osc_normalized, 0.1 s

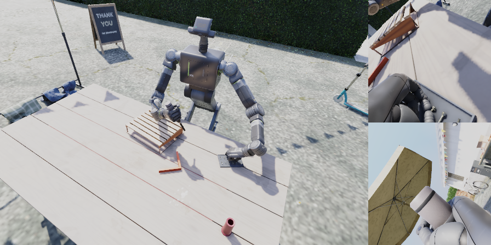R 495 83 325, -41 75 52, 91 39 15, 0, tips 36 62 103, 20 35 72, 5 35 74, -9 29 69, -20 28 68. L 445 417 -3, 1 -6 -100, 4 100 -6, 0, tips 18 -40 104, 19 -54 106, 6 -45 63, -10 -43 56, -22 -42 51. Base. Camera 1292 431 948, -70 -29 -65, -42 90 5

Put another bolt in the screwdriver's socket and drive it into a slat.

[0.000, 0.000, 0.000, 0.000, 0.000, 0.000, 1.00, 0.000, 0.000, 0.000, 0.000, 0.000, 0.000, 0.000, 0.000, 0.000, 0.000, 0.000, 0.000, 0.000, 0.000, 0.000, 0.000, 0.000, 0.006, 0.000, 0.000, 0.000, 1.00, 0.000, 0.000, 0.000, 0.000, 0.000, 0.000, 0.000, 0.000, 0.000, 0.000, 0.000, 0.000, 0.000, 0.000, 0.000, 0.000, 0.000, 0.000]
